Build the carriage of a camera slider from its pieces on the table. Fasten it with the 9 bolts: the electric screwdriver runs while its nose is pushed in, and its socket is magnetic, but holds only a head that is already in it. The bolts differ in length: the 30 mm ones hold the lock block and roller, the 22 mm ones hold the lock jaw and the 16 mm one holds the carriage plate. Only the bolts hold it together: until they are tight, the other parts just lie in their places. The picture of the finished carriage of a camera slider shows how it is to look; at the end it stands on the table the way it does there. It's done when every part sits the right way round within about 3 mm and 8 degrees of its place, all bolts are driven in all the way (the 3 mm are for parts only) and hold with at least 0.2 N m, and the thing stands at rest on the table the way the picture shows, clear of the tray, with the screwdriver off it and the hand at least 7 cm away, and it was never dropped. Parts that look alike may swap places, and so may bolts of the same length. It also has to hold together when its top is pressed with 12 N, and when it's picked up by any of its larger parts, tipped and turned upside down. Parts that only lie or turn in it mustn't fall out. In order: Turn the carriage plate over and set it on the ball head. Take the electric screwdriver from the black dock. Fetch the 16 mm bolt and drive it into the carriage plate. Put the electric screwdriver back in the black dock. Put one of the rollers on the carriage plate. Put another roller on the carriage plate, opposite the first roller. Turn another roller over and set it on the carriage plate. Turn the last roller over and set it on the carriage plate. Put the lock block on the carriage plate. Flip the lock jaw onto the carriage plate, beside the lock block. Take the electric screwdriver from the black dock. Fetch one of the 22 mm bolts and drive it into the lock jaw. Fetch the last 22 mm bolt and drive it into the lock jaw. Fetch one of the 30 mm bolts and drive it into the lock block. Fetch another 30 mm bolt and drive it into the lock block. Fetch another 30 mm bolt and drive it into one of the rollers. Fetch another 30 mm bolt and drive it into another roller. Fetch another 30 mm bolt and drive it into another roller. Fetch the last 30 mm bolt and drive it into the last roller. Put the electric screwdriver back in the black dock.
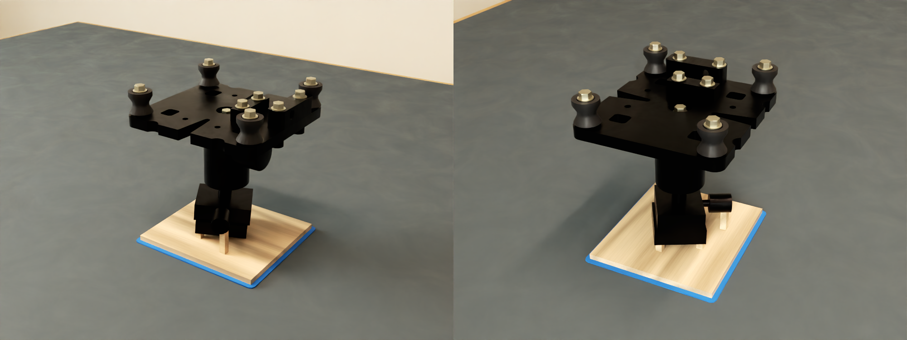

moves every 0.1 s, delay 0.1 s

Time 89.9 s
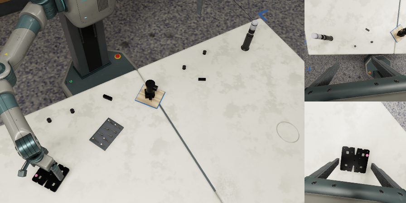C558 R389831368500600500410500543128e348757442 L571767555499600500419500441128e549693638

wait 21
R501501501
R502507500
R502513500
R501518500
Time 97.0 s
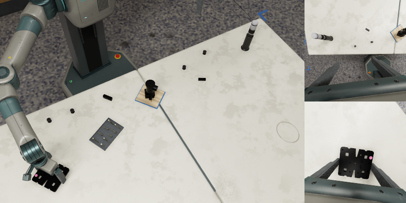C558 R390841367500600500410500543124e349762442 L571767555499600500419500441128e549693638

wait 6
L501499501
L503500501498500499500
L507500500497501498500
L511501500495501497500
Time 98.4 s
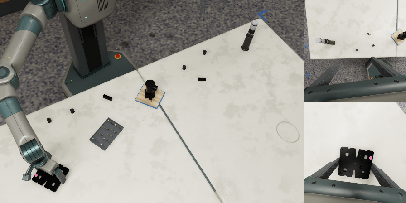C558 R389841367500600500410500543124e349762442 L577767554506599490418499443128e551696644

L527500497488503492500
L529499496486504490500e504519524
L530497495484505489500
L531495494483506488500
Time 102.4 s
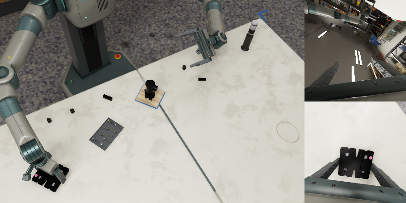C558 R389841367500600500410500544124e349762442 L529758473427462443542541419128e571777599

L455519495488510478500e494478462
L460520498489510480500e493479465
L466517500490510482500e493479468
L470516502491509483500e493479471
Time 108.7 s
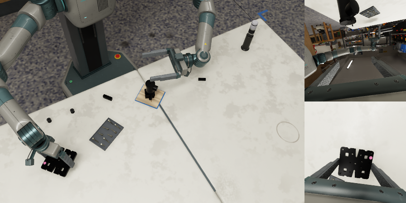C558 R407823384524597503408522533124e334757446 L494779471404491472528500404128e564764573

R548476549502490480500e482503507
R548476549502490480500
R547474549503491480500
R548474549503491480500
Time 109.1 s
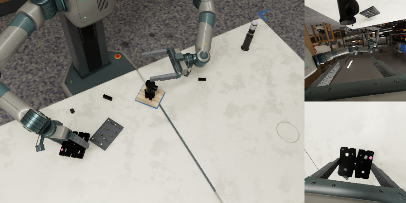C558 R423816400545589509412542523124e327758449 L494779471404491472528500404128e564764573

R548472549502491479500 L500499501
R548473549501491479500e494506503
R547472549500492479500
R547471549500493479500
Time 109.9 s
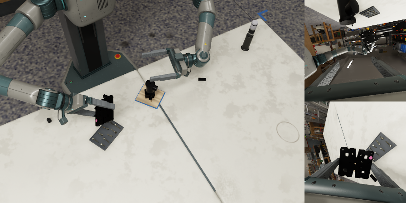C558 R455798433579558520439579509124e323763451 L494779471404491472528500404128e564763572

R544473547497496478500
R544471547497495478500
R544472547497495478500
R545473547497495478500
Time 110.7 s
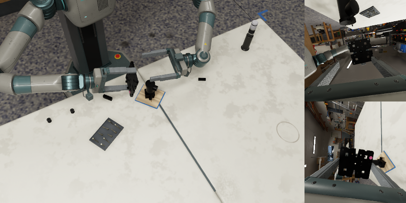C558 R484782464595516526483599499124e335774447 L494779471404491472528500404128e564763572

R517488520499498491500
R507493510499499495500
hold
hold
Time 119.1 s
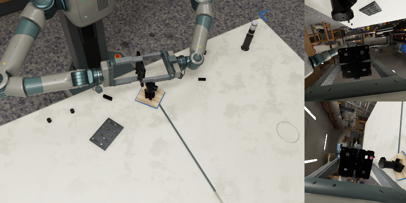C558 R489779468596509528491600497128e339777446 L486778467404490472528500404115e562764568

R500499502
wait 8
R493498500
R485497498500500500485 L499498502500500499500
R473499492498500501500 L500500502499501496500
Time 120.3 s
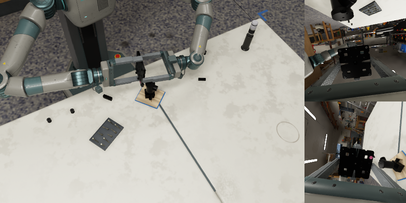C558 R487779468596509528491600498124e338778447 L486778467404490472528500404116e562764568

R465502485495499504490e470501511 L502504503498501490500e499483496
R463511476489499510490 L508510505497502481500
R467519468484499515490 L512514507496504472500
R477527467479498519460 L506516507496505467500
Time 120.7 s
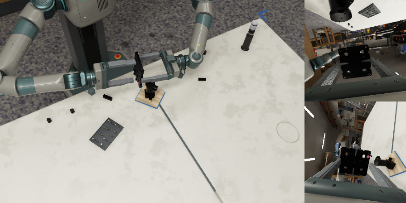C558 R476782461594520528483598487113e328775450 L486781468404507475525493403115e562755568

R481532463477497522460 L505519506496505464500
R480537458475496525460 L506520505496505463500e485440491
R478540454473495528460 L507520505496506463500
R476540451473493529466 L509519506497508463500
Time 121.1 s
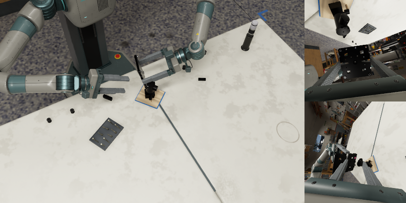C558 R471792449585547523463585463033e330768448 L488788469412542479515482403115e558735565

R474540450473491531500 L510518507498509463500
R473539450475489532500e534479487 L511517508499510464500e464443482
R471539451476488532500 L511515508500511464500
R471537451478486533500 L512515508501512464500e459457478
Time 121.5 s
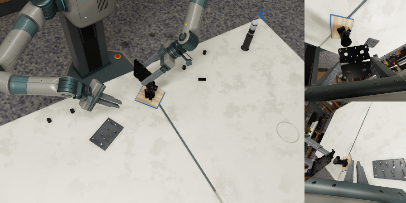C558 R462807432561578511444553436010e340761444 L491795471436575486495477403115e547715560

R470536451479485534500 L512514507502513464500e462469477
R471535451481484534500 L513513506503514465500e462477475
R471536452483484534500 L513513506503514466500e460480474
R476536459486486530500 L511516506503512470500e465489475
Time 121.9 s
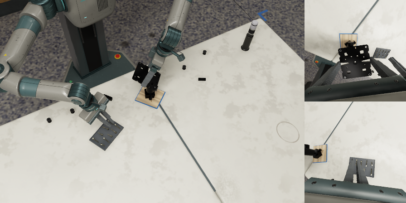C558 R451821412522598497447509416010e355756441 L496801473476597497469489405115e533704553

R481536467489489524500 L509521505502510475500e474500477
R489532480492493515500 L506523503501506484500e489512482
R496527491 L503521502
R500517499 L500514501500501498500
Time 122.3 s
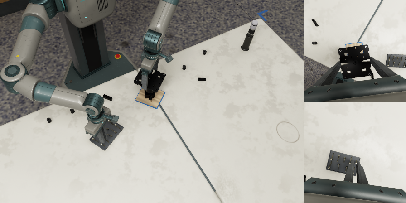C558 R445833403501599488456490411010e365758440 L499809474499600500460500409115e527705547

hold
L499500502
hold
hold
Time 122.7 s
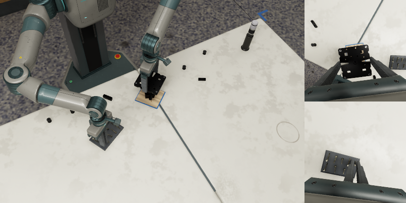C558 R446835403501599487456489411010e365759440 L498811474499600500459500409115e528706546

hold
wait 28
L500499501500500499500
L501502499499500495500
L501503497497500492500
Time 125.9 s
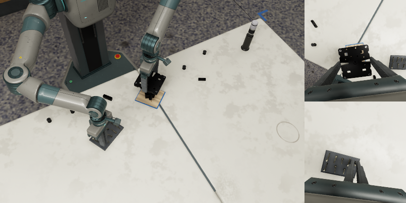C558 R446835403501599487456489411010e365759440 L499812473502600500459501409115e527706545

L501501497497500493500
hold
L501500501
L501504502
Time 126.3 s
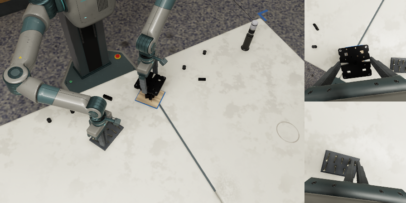C558 R446835403501599487456489411010e365759440 L499812472507600498459501409115e523704544

L501506502
L500504502
hold
L500503501
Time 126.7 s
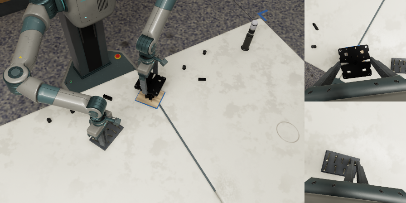C558 R446835403501599487456489411010e365759440 L499813473507600498460501409116e524705544

hold
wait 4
Le528535499
hold
hold
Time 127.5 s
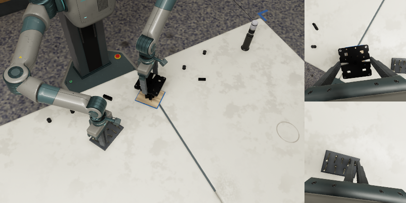C558 R446835403501599487456489411010e365759440 L499813473508600498459501409115e529711544

hold
hold
hold
hold
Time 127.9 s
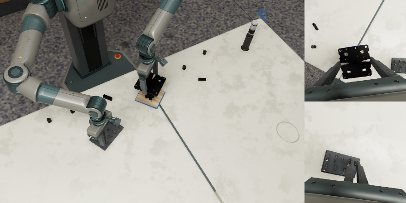C558 R446835403501599487456489411010e365759440 L499813473507600498459501409115e531713544

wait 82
L500502501500500500514
hold
hold
L500499502
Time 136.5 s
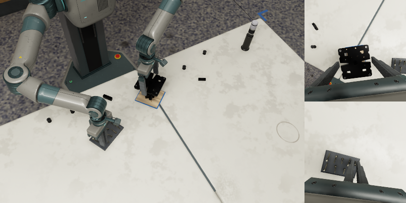C558 R446835403501599487456489411010e365759440 L499814472507600498459501409128e531713544

hold
hold
hold
hold
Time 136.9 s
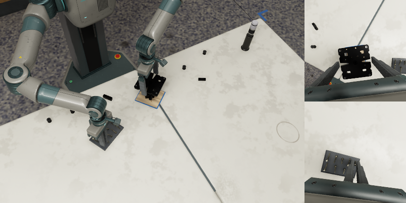C558 R446835403501599487456489411010e365759440 L499814473507600498459501409128e531713544

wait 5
L500494501
L500485502
L503474503
L507466506500500499494
L519469514
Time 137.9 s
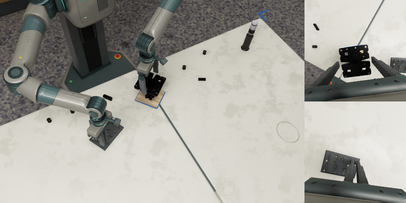C558 R446835403501599487456489411010e365759440 L499809473507600498459501409128e531710547

L532478525499501498495
L545489534499501498500e529490537
L551495538498502497495
L552497540498502497500
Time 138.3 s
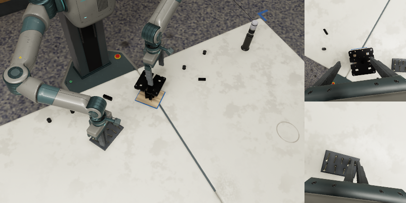C558 R446835403501599487456489411010e365759440 L510802481509600497459501409111e540705559

L551498540499502497496
L551498541499501497500e529501546
L551497540499501497495
L551497540499501497500e530510548
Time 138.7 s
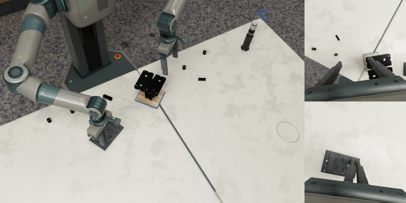C558 R446835403501599487456489411010e365759440 L530801496513599494456500410103e550705576

L551497538499502497495e532518548
L552498539499502497500
L553499540499502497495
L554498542499501496500
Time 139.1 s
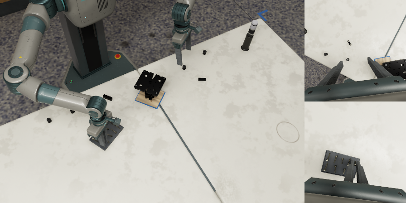C558 R446835403501599487456489411010e365759440 L545801508515599492455500411092e560710594

L554497541498501496495e520522553
L553497540
L551498539499502497495
L550498538499502497500e513529548
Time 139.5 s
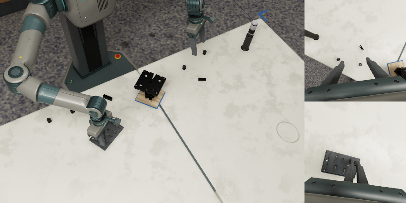C558 R446835403501599487456489411010e365759440 L566800523519598490453500412083e566718614

L550498539499502496495
L551498539499501496500
L552497539498501496495
L551497538498501497500
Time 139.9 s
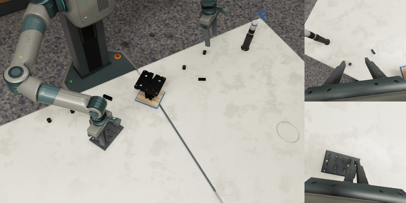C558 R446835403501599487456489411010e365759440 L584800537522597487451500413073e569727631

L551498539498501497495
L551498539499501496500
L551497540499502496496
L551496540499502496500e496515530
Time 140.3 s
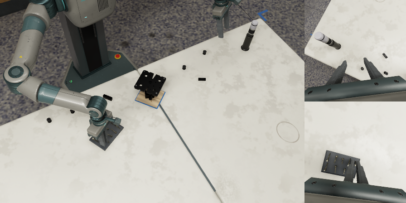C558 R446835403501599487456489411010e365759440 L599799548524596485450499414063e568735644

L551496540499501497496
L549498536499501497500
L547502530499501497500
L538506518
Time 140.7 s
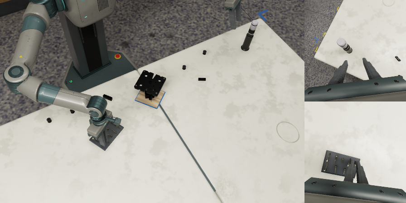C558 R446835403501599487456489411010e365759440 L616799561527595483448500415060e567740653

L528509505
L515507498
L506504497
hold
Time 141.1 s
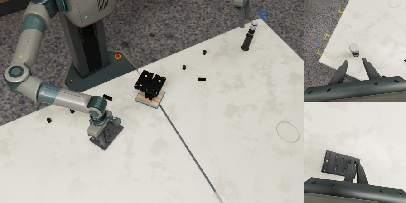C558 R446835403501599487456489411010e365759440 L626802564528595483447500415060e567741652

L499499500
hold
hold
hold
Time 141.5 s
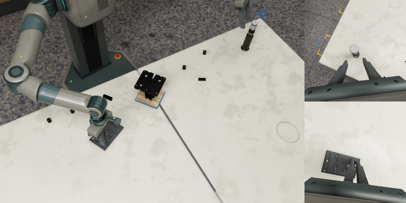C558 R446835403501599487456489411010e365759440 L626802564528594483447500415060e568741652

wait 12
L502502498
L506506494500500499500
L513512489
L517516484
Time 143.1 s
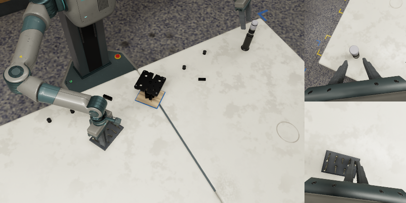C558 R446835403501599487456489411010e365759440 L629805561529594483447501415060e568740649

L520518484
L519517485
L516515489
L513512492
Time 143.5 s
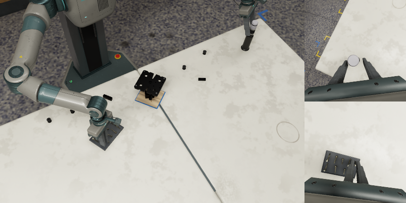C558 R446835403501599487456489411010e365759440 L635811557528594483447501415060e570741641

L508507495
hold
hold
hold
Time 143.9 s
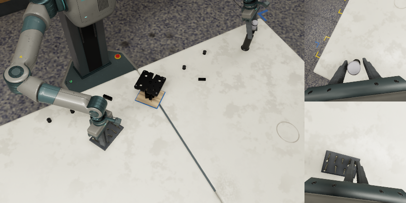C558 R446835403501599487456489411010e365759440 L638813555529594483447501415060e571741639

L499498501500500500460
L499499500500500500460
L499499500500500500463
L498499500
hold
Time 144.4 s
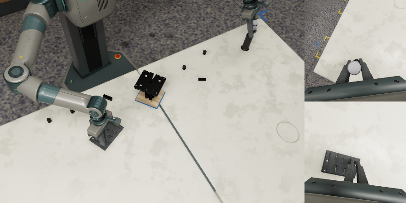C558 R446835403501599487456489411010e365759440 L638813555529594483447501415033e571741639

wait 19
R498500500
R498503498499503499500
R497507496499505498500
R498510496
R498510497499503499500
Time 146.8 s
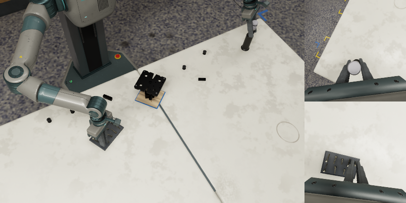C558 R446836402501599486453489413010e365760440 L638813555529594483447501415033e571741639

R498509499
R498508501
hold
R499502501
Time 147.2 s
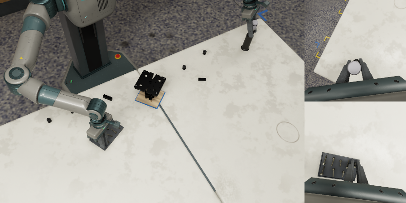C558 R445840402501599486451488413010e365762440 L638813555529594483447501415033e571741639

hold
R499500500500500500490
hold
hold
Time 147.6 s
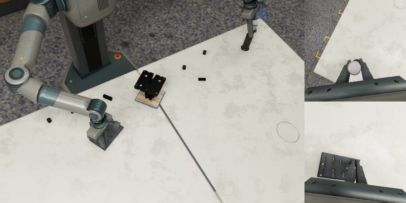C558 R445840402501599486451488414003e365762440 L638813555529594483447501415033e571741639

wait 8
R499499500 L498498500
R498494500 L498491500
R498486500501500499500 L498482500
R499474502501502498500 L498467500
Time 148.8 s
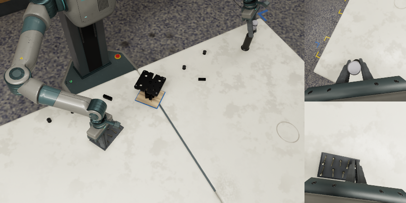C558 R445839402501599486451488413004e364761440 L638812555529594483447501415033e571741639

R501466504502506498500 L498455501
R510465512506519495500 L497449502
R521468520511532491500 L497449502
R529474526514542488500 L498448500
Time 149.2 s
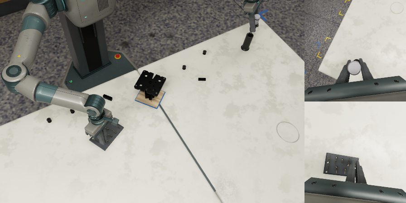C558 R447829404504599489440494420004e365757440 L637798556529594482447500415033e570736639

R532475527516546488500e511496499 L496449497500501500500
R533477529518547489500 L484458487498504501500
R533477529520548490500 L468471475496508503500
R534479530521548492500 L455486465495511504500
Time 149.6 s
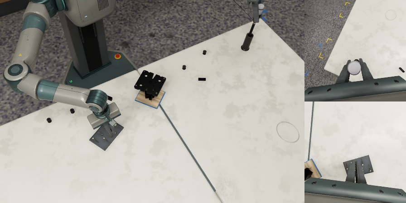C558 R460819415517598505406517470004e368756440 L633782552527594480444498417033e569731638

R534479529522547493500 L449491459494513505500
R535478529524546496500 L446494457494513505500
R534477530525546497500e513498500 L445495456493513505500
R534476530527545499500 L444495456493513505500
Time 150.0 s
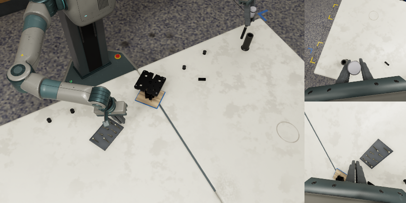C558 R472812425529594519407522530004e372756440 L616780537518594470433490427033e570730636

R534475529528544500500 L444495457493514506500
R532476527527540500500 L445494458494514506500e499499481
R530475524525536501500e510498501 L446494459494514506500
R524477520517525500500 L445493458493514505500
